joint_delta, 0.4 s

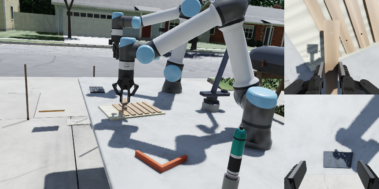R joints -29 -9 116 106 90 -29, 479 -499 231, -1 0 -100, 0 100 0, 85. L joints 24 23 101 123 90 99, 546 58 96, -1 1 -100, -97 26 1, 23. Camera 846 1185 443, -31 -91 -26, -95 31 7

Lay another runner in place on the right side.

R499500500499499499500 L543598378481495759499
